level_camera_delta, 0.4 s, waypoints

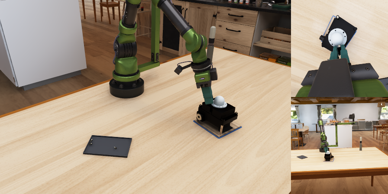R 235 444 797, 30 95 -6, -26 2 -96, 12. Camera 553, 0 48 88, 100 0 0

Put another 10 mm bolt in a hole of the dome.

R498490500501500501500
